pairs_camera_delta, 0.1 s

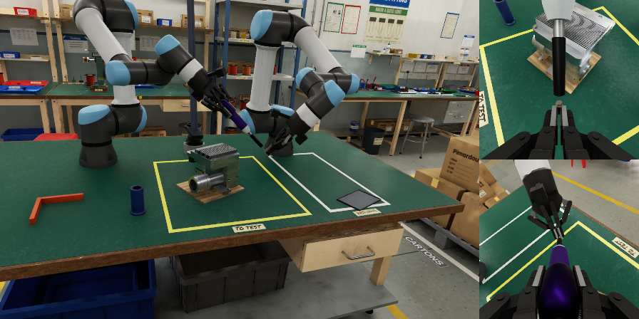R -41 -169 1078, 69 70 19, -34 55 -77, 34. L 109 -35 1112, -69 65 33, 11 -35 93, 3. Camera 544, 7 -93 -36

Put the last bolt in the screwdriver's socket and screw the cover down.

R: position x=+2 y=+3 z=+0 rotation rx=+0.0 ry=+0.1 rz=-0.2 grip=-33 | L: position x=+0 y=+0 z=+0 grip=-3
